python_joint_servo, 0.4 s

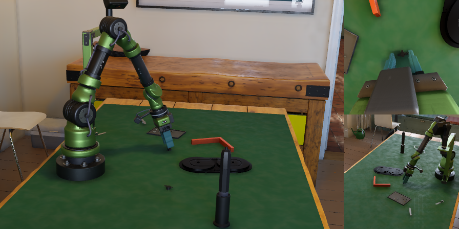R joints -48 22 1 128 -34 18 47, 274 267 793, 28 13 -95, 41 -91 0, 38. Camera 495 -1532 1449, -11 95 -29, 99 12 3
arm.servo_j([-0.837, 0.377, 0.010, 2.237, -0.587, 0.309, 0.824])
arm.gripper.move(0.038)

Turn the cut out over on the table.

arm.servo_j([-0.842, 0.387, 0.004, 2.237, -0.590, 0.300, 0.831])
